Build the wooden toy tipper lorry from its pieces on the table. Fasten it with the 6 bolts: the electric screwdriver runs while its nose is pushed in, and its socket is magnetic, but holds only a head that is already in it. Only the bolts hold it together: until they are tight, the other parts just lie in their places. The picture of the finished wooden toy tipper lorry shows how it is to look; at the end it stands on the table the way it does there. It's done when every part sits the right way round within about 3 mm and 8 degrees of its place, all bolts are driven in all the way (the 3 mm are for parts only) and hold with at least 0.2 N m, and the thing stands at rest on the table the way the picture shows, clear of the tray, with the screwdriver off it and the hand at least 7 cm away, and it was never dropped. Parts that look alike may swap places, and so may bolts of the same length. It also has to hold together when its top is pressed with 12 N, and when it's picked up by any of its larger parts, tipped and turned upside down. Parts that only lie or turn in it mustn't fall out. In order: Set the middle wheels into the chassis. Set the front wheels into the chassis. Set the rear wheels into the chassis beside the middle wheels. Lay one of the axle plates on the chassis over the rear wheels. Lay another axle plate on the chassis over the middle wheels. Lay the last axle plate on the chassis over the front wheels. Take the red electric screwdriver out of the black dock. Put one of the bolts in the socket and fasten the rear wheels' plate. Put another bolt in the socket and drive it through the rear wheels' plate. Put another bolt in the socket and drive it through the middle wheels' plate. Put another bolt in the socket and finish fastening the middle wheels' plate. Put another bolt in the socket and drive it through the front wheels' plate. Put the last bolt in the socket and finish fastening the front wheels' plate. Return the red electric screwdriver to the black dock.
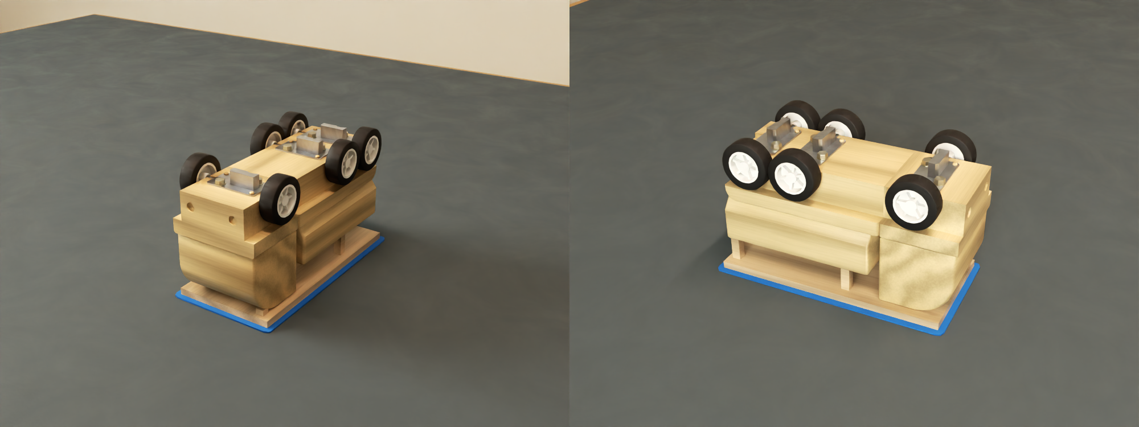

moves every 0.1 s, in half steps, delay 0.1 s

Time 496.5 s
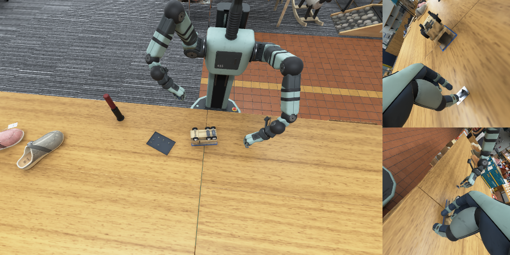C561 R479697410500600500596500471010t513524604i513556605m505537562r491534555e478606457 L576732356500600500599500516005t512473605i513448606m505463562r492466555e608639407

L503526503
L503524503
L500516503500502500500
L500506503
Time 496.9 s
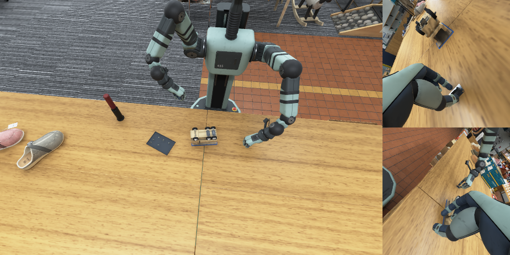C561 R479697410500600500596500471010t513524604i513556605m505537562r491534555e478606457 L577737357500600500599500516005t512473605i513448606m505463562r492466555e608642406

hold
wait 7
Lt500497500i500503500
Lt500494500i500505500
Lt500494500i500506500
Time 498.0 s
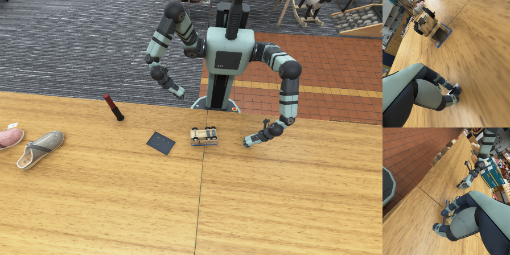C561 R479697410500600500596500471010t513524604i513556605m505537562r491534555e478606457 L577738357500600500599500515004t512473605i513449606m505463562r492466555e608643405

L501498502t500494500i501506500
Lt501498499i501503499
Lt501494497i501507497m500500499r500500499
Lt501492497i501508496m500500497r500500497
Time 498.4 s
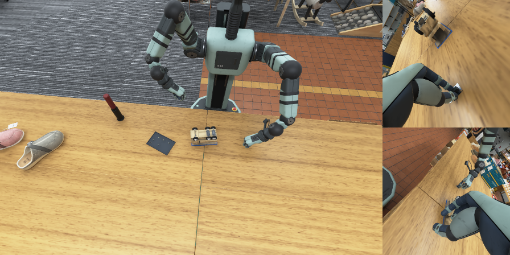C561 R479697410500600500596500471010t513524604i513556605m505537562r491534555e478606457 L577738357500600500599500515000t512468605i513453607m505463562r492466555e608643405

Lt501488497i501507497
Lt501489497i501507497m500500497
Li501508497m500500497r500500498
Lr500500498
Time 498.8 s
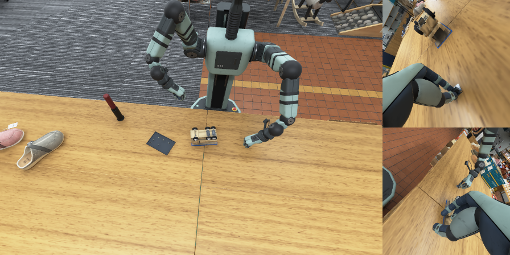C561 R479697410500600500596500471010t513524604i513556605m505537562r491534555e478606457 L577738357500600500599500515000t512468605i514454606m505463559r492466552e608643405

Lm500500497r500500498
Li502509497r500500498
Lm500500498r500499498
hold
Lm500499499
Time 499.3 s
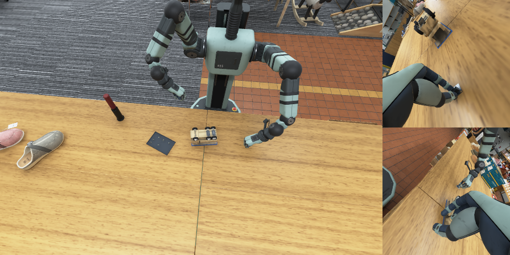C561 R479697410500600500596500471010t513524604i513556605m505537562r491534555e478606457 L577738357500600500599500515000t512467605i514454606m505463555r492466549e608643405

Lr500499499
hold
hold
Lt502491497
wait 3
